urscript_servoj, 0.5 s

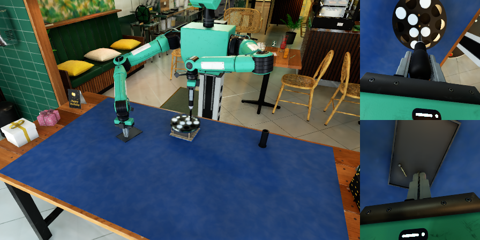R joints 66 42 -91 75 -103 68 -157, 650 -320 23, 1 2 -100, -20 98 2, 2. L joints 96 25 -100 122 -89 80 21, 426 34 263, 0 -1 -100, -97 -26 1, 35. Torso joints 695. Base. Camera 1598 478 915, -76 -34 -55, -40 91 0
servoj([1.1536, 0.7400, -1.5866, 1.3071, -1.7900, 1.1871, -2.7332]) # right
rq_move(251) # right
servoj([1.6801, 0.4387, -1.7475, 2.1216, -1.5561, 1.4000, 0.3613]) # left
rq_move(175) # left
set_torso([0.695])
set_base([0.000, 0.000, 0.0000])

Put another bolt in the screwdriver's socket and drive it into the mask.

servoj([1.0995, 0.8192, -1.4443, 1.3639, -1.5479, 1.1353, -2.5445]) # right
rq_move(254) # right
servoj([1.7225, 0.3549, -1.6937, 1.9708, -1.4751, 1.4533, 0.4231]) # left
rq_move(255) # left
set_base([0.000, 0.000, 0.0002])
